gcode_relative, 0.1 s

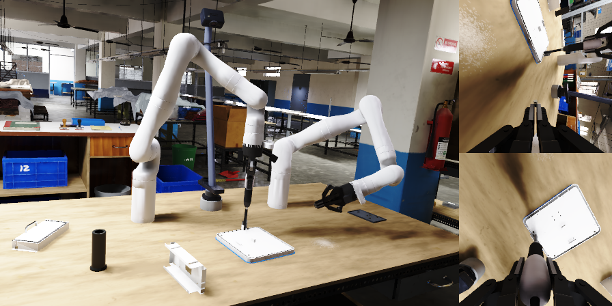R 311 -2 206, -1 0 -100, 87 -50 -1, 34. L 364 314 112, -45 -77 -46, -33 -34 88, 3. Camera 1456 -725 551, -86 47 -18, 47 88 8

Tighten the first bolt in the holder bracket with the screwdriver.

T1 G91 G1 X0.0 Y0.0 Z0.0 A0.0 B0.0 C0.0 S0.0
T2 G91 G1 X-0.2 Y-8.0 Z-0.2 A-3.7 B-3.7 C-2.1 S3.5
